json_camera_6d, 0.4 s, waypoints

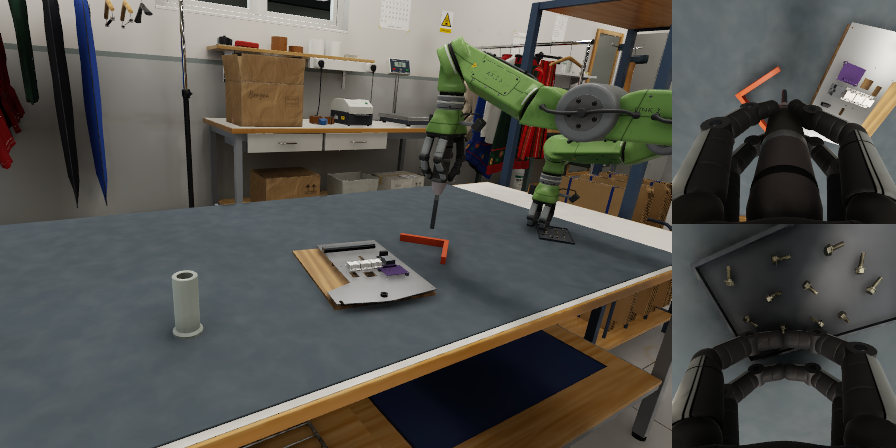R 648 14 1355, -9 94 34, -63 21 -75, 0, tips 18 -6 130, 18 7 130, -18 5 130, -18 -5 130. L 245 -115 984, -6 95 31, -77 15 -62, 8, tips 20 11 144, 18 -13 145, -18 -13 145, -18 15 145. Base. Camera 404, 6 -95 -31
{"right": {"position": [0.648, 0.014, 1.355], "rotation": [0.773, 0.282, -0.568, -0.628, 0.209, -0.750], "gripper": 0.000, "thumb": [0.018, -0.006, 0.130], "index": [0.018, 0.007, 0.130], "middle": [-0.018, 0.005, 0.130], "ring": [-0.018, -0.005, 0.130]}, "left": {"position": [0.245, -0.115, 0.984], "rotation": [0.634, 0.275, -0.723, -0.771, 0.155, -0.617], "gripper": 0.008, "thumb": [0.020, 0.011, 0.144], "index": [0.018, -0.013, 0.145], "middle": [-0.018, -0.013, 0.145], "ring": [-0.018, 0.015, 0.145]}, "base": [0.000, 0.000, 0.000]}

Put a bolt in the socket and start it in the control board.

{"right": {"position": [0.649, -0.005, 1.349], "rotation": [0.773, 0.285, -0.567, -0.628, 0.209, -0.750], "gripper": 0.000, "thumb": [0.018, 0.002, 0.125], "index": [0.018, -0.007, 0.122], "middle": [-0.018, -0.007, 0.122], "ring": [-0.018, 0.007, 0.121]}, "left": {"position": [0.245, -0.116, 0.983], "rotation": [0.634, 0.276, -0.723, -0.771, 0.154, -0.618], "gripper": 0.000, "thumb": [0.018, -0.004, 0.137], "index": [0.018, 0.012, 0.131], "middle": [-0.018, 0.012, 0.131], "ring": [-0.018, -0.011, 0.132]}, "base": [0.000, 0.000, 0.000]}
